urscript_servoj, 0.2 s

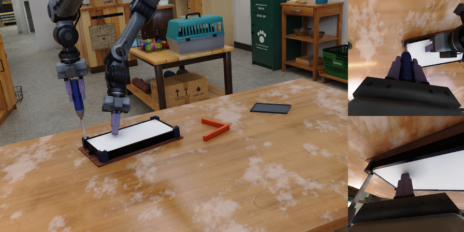R joints 39 35 -88 88 -27 -17 14, 396 -47 51, 16 51 -84, -96 -13 -27, 0. L joints 83 -5 -114 63 -66 4 -108, 502 -34 201, 0 1 -100, -100 -3 0, 30. Torso joints 574. Base. Camera 303 1313 583, -9 -93 -35, -99 13 -10
servoj([0.6775, 0.6121, -1.5298, 1.5302, -0.4739, -0.2936, 0.2440]) # right
rq_move(255) # right
servoj([1.4427, -0.0793, -1.9913, 1.0969, -1.1505, 0.0684, -1.8913]) # left
rq_move(174) # left
set_torso([0.574])
set_base([0.000, 0.000, 0.0000])

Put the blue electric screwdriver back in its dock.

servoj([0.6764, 0.6123, -1.5304, 1.5296, -0.4724, -0.2952, 0.2436]) # right
servoj([1.4450, -0.0763, -1.9904, 1.1057, -1.1527, 0.0631, -1.8854]) # left
rq_move(255) # left
